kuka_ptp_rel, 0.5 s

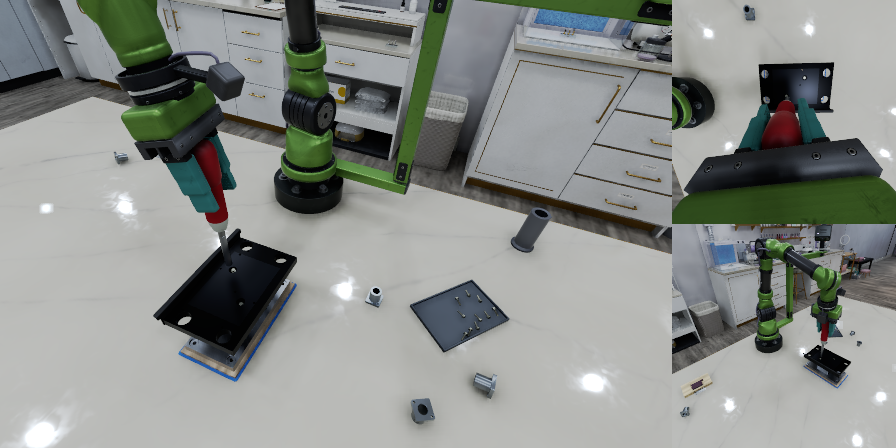R joints 14 5 11 103 -14 90 48, 346 34 242, -5 24 -97, 99 17 -1, 38. Camera 607 294 500, -70 -25 -67, -38 92 6

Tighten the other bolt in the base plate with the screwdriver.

PTP_REL {A1 0.11, A2 -0.13, A3 -0.11, A4 0.82, A5 0.38, A6 -0.80, A7 -0.05}
GRIP(0.1)
